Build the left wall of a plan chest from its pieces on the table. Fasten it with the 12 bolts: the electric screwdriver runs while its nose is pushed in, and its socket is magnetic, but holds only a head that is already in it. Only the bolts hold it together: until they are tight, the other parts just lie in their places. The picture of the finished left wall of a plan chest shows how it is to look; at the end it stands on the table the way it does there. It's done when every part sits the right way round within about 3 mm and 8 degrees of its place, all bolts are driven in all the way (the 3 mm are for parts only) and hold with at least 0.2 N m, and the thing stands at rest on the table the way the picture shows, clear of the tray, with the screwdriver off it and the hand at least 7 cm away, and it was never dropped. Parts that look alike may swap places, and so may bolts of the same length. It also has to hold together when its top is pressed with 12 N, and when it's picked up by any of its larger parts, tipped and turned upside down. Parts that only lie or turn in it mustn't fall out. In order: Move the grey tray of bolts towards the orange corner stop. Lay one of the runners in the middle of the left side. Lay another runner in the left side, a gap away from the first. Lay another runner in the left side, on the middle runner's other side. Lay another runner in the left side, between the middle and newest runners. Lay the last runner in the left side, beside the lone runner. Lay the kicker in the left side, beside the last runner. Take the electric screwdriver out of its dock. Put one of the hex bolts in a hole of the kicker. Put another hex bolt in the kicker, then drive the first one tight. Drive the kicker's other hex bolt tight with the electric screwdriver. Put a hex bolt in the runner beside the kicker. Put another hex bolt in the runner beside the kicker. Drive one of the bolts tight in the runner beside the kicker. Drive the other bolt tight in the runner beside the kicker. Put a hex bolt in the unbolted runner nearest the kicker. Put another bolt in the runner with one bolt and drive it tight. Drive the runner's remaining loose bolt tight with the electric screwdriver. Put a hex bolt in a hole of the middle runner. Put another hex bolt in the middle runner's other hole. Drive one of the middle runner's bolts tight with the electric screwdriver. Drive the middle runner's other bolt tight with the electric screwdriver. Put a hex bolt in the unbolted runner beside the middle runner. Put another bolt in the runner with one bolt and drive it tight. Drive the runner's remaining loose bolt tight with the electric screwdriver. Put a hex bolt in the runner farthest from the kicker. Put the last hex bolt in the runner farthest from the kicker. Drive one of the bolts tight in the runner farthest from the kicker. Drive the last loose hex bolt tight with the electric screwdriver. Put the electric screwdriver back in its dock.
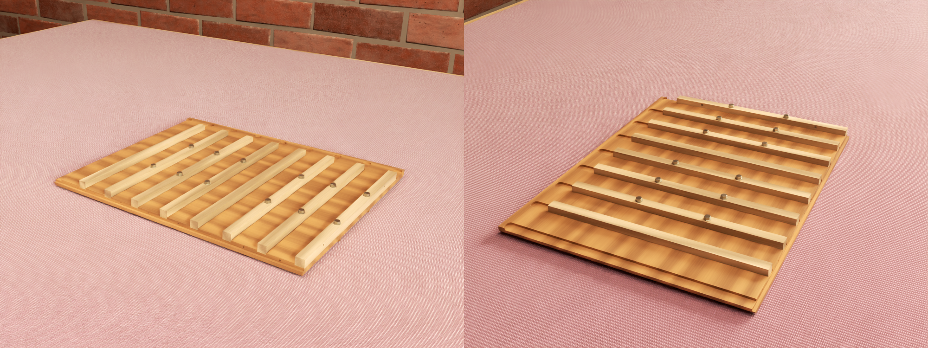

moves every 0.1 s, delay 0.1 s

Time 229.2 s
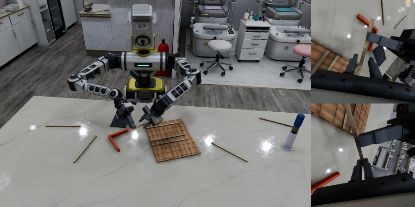C534 R473702489548552430553418476008e381672560 L483704501446581522446447566032e554656548

hold
L499500500500500500500
hold
R500500500500500500524
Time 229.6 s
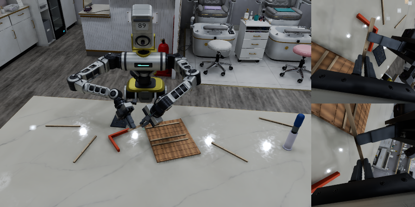C534 R472702489548552429553418476008e381672560 L482704501446581522447446566008e554656548

hold
hold
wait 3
R499500501
R498498503
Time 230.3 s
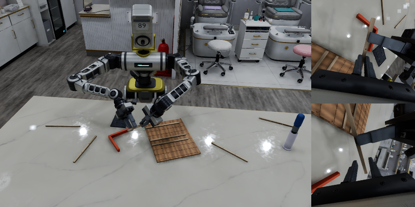C534 R472702490548552429553418476032e381672560 L482704501446581522447446566008e554656548

R495496505
R492493509
R487492513500500501500 L502500500
R480493515501500505500 L506502498498501498500
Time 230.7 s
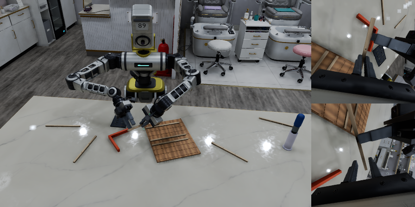C534 R469699493548552429553419476032e377671563 L483704501446581522447446566008e554656548

R473496514502500509500 L512505495496504496500
R466503512504500513500e484483515 L520508492493507493500
R460509510506500517500 L528511489490509490500
R455514506507500521500 L537513485488511487500
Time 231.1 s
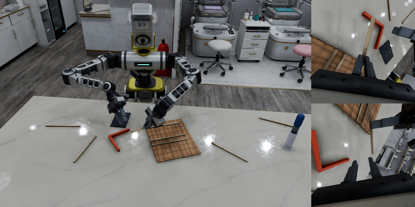C534 R454699499537564432567432472032e370664570 L491707497456588518449459576008e555653548

R453519503508500523500 L544517482487514485500
R452519501508499523500 L547517480487516484500
R452519502509499523500 L547518480488516483500
R453519502511499523500e499491502 L542519481489514484500
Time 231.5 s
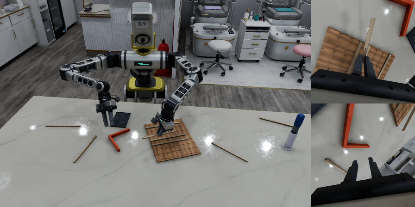C534 R433708500512580441587462467032e367661573 L511715489481598508462485591008e555653548

R457520503511498522500 L535520485491511487500
R464520503510498518500 L525519490494508491500
R470520504508499514500 L515516495497505494500
R478521503506499510500 L507514498
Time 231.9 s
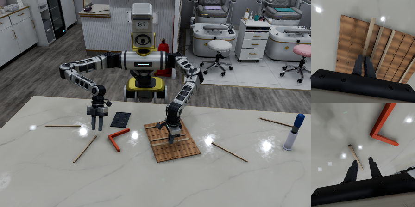C534 R417717501490588454594493466032e367660573 L523723485497600500473499596008e556655548

R485519501504499507500 L501511500499501499500
R492516499 L500507500
R498512499 L501503500500500500500
R500507500
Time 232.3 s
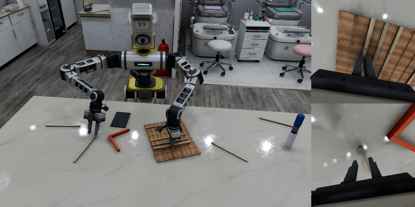C534 R412724501485589457594500467032e368662572 L523727485498600499474500596008e556657548

R501503500
hold
hold
hold
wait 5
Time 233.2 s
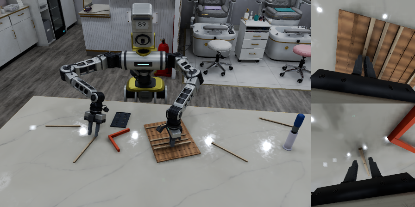C534 R413725501485589457594500467032e368663572 L523727485497600499474500596008e556657548

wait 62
L500500499499500500500
L500502499496500499500
L501504499494500498500
L500504499496500498500
L499503499
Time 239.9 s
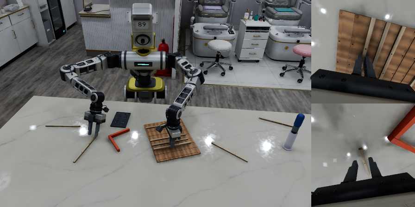C534 R413725501485589457594500467032e368663572 L523728484499600493474506596008e558656549

L499503500
L500502502
L500502502
L500502502502500501500
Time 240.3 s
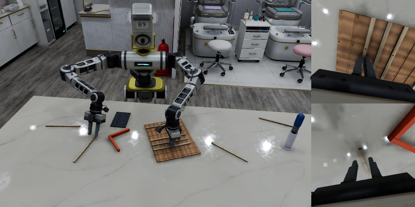C534 R413725501485589457594500467032e368663572 L523729484500600493474507596008e559656549

L500502502505500501500
L500502501506500501500
L500502500504500501500
L500503499
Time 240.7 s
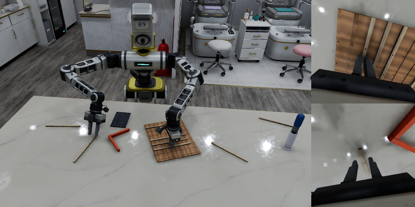C534 R413725501485589457594500467032e368663572 L523729485498600499473501596008e556658548

hold
R500501499
hold
hold
hold
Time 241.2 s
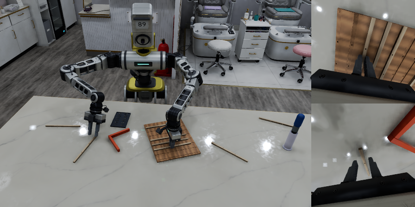C534 R413725501485589457594500467032e368663572 L523729484498600499473500596008e555658548

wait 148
R500502500
R500504500
R500507500
R500511499
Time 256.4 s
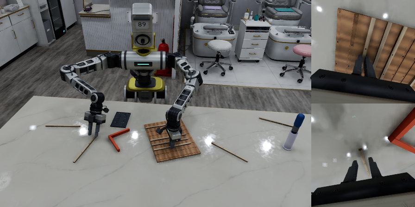C534 R413726501485589457594500467032e368663572 L523729484498600499473500596008e555658548

R500512500
R500509500
R500506500
R500504500500500500468 L500503500500500500514
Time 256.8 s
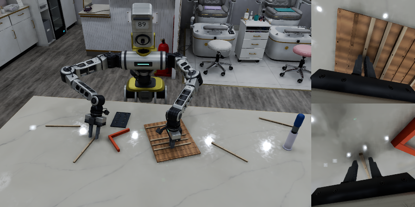C534 R413730501485589457594500467032e368665572 L523729484498600499473500596008e555658548

R500502500 L500503500500500500512
hold
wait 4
L500498500
L500496500
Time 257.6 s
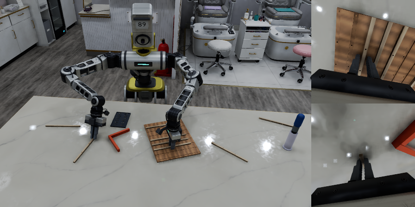C534 R413731501485589457594500467008e368665572 L523730484498600499474500596020e556658548

R500499500 L500490500
R499497499 L500483500500501500500
R499491500 L499474500498504500500
R500484501 L497467501496507499500
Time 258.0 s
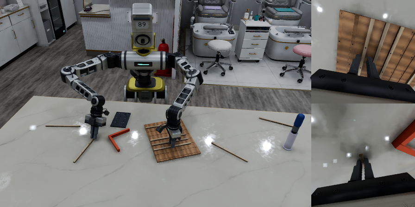C534 R413730501485589457594500467008e368665572 L523725484498600499474500597020e556656548

R502476500500497501500 L493461504494510499500
R504470499500492503500 L489457507492514498512
R508467497501487504500 L487454508489518497500
R511466495501482505500 L484453509487521496500
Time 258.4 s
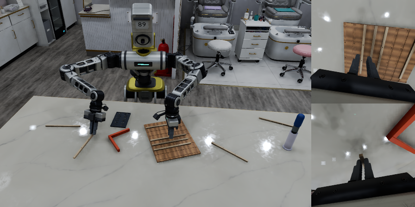C534 R414719501486589456597502475008e368660572 L520706487500599488493512599031e562643553

R514467493500477507500e504483497 L484455509487523495500e508471513
R516469492500472509500 L486457510487523494500
R518470491500470510500 L485457511486523492500
R520470492499470510500 L483457513486523490500
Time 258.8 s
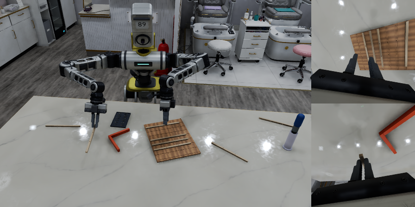C534 R420704498493588453598514512008e370654571 L513686491500595468528531591032e566631559

R520470493498470510500 L482459514486524489500
R521471494498470511500 L482462513486524487500
R522471495497470511500 L483466511485522486500
R521471497497471511500 L483468510485522485500
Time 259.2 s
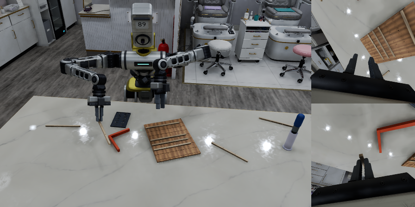C534 R429691495501586449580530552008e373649568 L505669497502585447564540566032e566623564

R519470497496471511500 L483470511485521483500
R519470497495471512500e508485497 L483473512485520482500e492481512
R518470497494471512500 L482477512486519481500
R518469498494471512500 L482481512486518480500
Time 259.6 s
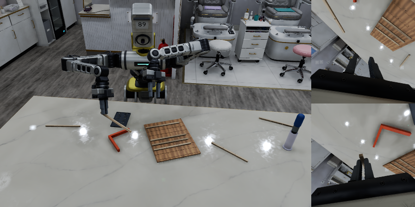C534 R437680494509584447549543576008e376644567 L499658501502572431587533537032e564617568

R519469497494471512500 L482485512485516479500
R520470497493472513500 L483488512485515478500
R519470499492472513500 L483491514486514477500
R518470500491472513500 L482494515486513476500
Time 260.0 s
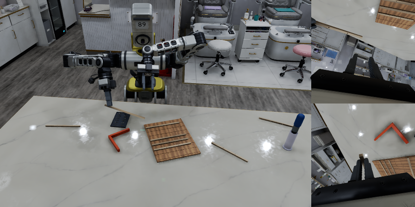C534 R446665493518581444498557582008e381638565 L490650507503552414600503505032e556609572

R518470501490472513500 L482496515486511475500
R520470502490473513500 L484496514486509476500e473485510
R520470503489473514500 L486497512487508478500
R520470503489473514500 L488498510490506482500
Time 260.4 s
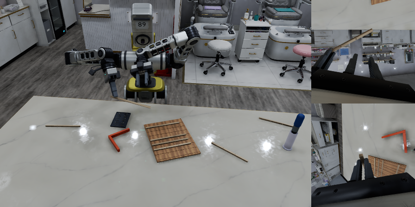C534 R455651494526577442455563563008e385634564 L483648513504531405594466493032e545603576

R520471502489474513500 L491500507493504487500
R521472501488475513500 L494500504495502491500
R520476501489478512500 L497500502497501495500
R515480502490482510500
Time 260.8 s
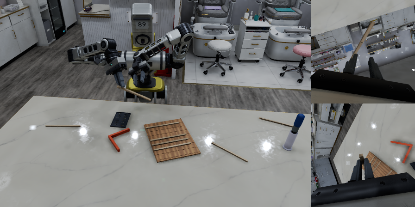C534 R464639495534573440424558528008e391630562 L479648516503520402585448492032e540601577

R509485502493487507500e506492502 L500501500
R506489502495492504500
R503494501497496502500
R501498500 L500499500
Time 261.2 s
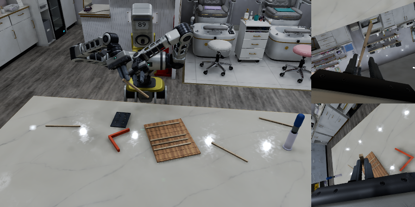C534 R468633495537570439415553509008e393627563 L479648516503520402585447492032e540602577

hold
hold
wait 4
R500500500500500501500
hold
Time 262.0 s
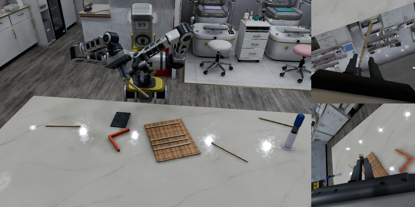C534 R468633495537570439415552508008e393627563 L479648516503520402585448492032e540602577

R500500500
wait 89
L500500499
L500501496
L500503492
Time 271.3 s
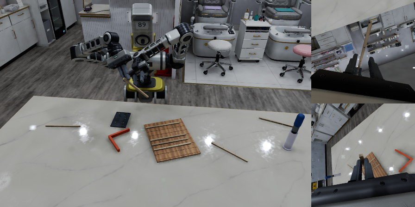C534 R468633495537570439415552508008e393627563 L479648515503520402585448492032e540602577

L500505486500501501500
L499506481
L500505481
L500504485
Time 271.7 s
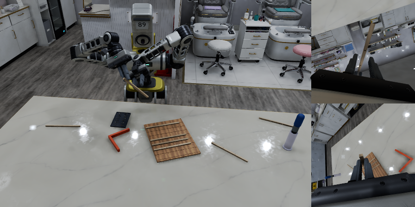C534 R468633495537570439415552508008e393627563 L479650509502520402585448491032e540604574

L501501490
L501501495500500500468
L501500498
hold
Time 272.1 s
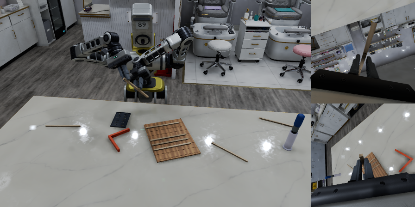C534 R468633495537570439415552508008e393627563 L479651505502520402585448492008e540605572

hold
R500500500501500500523
hold
hold
